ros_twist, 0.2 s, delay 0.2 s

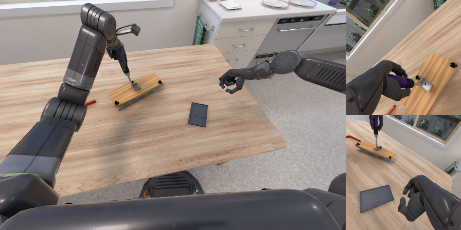R 482 -270 155, -13 28 -95, 87 49 2, 2, tips 17 35 106, 18 59 107, 6 43 74, -10 40 66, -22 39 60. L 628 201 204, -8 5 -100, -98 -19 7, 28, tips 15 -24 125, 24 -66 126, 7 -67 125, -10 -40 66, -21 -39 60. Base. Head -3 53. Camera 109 -6 555, 53 -3 -85, -6 -100 0

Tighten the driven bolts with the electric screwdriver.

right_twist: {linear: {x: 0.000, y: 0.000, z: 0.000}, angular: {x: 0.00, y: 0.00, z: 0.00}}
right_gripper: {position: 0.001}
right_thumb: {thumb_x: 0.000, thumb_y: 0.000, thumb_z: 0.000}
right_index: {index_x: 0.000, index_y: 0.000, index_z: 0.000}
right_middle: {middle_x: 0.000, middle_y: 0.000, middle_z: 0.000}
right_ring: {ring_x: 0.000, ring_y: 0.000, ring_z: 0.000}
right_little: {little_x: 0.000, little_y: 0.000, little_z: 0.000}
left_twist: {linear: {x: 0.000, y: 0.000, z: 0.000}, angular: {x: 0.00, y: 0.00, z: 0.00}}
left_gripper: {position: 0.008}
left_thumb: {thumb_x: 0.001, thumb_y: -0.043, thumb_z: -0.021}
left_index: {index_x: -0.006, index_y: 0.025, index_z: -0.011}
left_middle: {middle_x: 0.000, middle_y: 0.022, middle_z: -0.012}
left_ring: {ring_x: 0.000, ring_y: 0.000, ring_z: 0.000}
left_little: {little_x: 0.005, little_y: 0.000, little_z: -0.001}
cmd_vel: {linear: {x: 0.000, y: 0.000}, angular: {z: 0.00}}
head: {pan: 0.00, tilt: 0.00}
